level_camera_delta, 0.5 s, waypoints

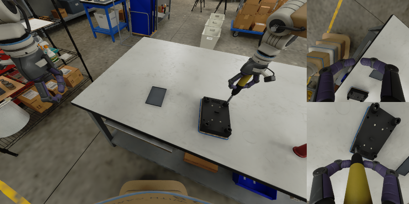R 382 399 411, -4 100 3, -99 -4 -10, 22, tips 0 -21 129, 0 18 131. L -290 290 269, 0 100 1, -19 -1 98, 11, tips 0 14 130, 0 -14 131. Base. Head 0 50. Camera 567, 0 77 64, 100 0 0

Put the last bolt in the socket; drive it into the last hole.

R500509500500500500485t500519489i500471479 L500500500500500500501t500500500i500500500 B500500500
